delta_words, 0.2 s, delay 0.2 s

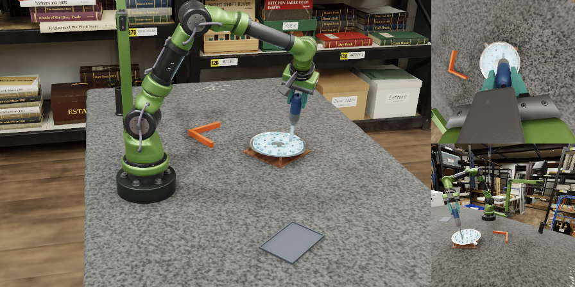R 251 561 1494, 5 86 50, 90 18 -39, 34. Camera 1534, 0 43 90, 100 -1 0

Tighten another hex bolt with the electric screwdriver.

R right 1 up 11 near 2 tipnear 1 close 34
